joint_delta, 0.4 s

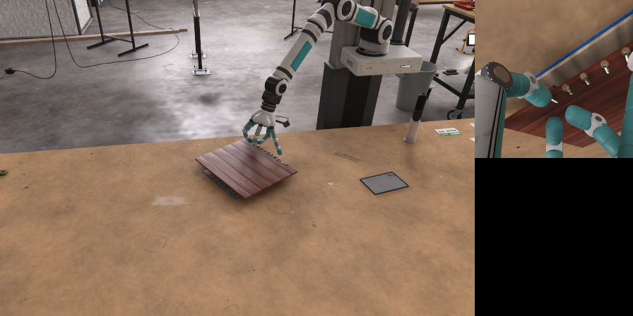R joints 59 59 75 0 22 1, 448 -635 44, 21 -35 -91, 47 -79 41, 23, tips 0 -18 133, 110 -36 132, 11 16 133, -12 17 133, -111 -36 131. Torso joints 672. Base. Camera 1744 -885 864, -82 11 -56, 14 99 0

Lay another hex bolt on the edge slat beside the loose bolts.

R504488494504517493497t500500500i503499497m499499499r501497499l499500498 B500500500
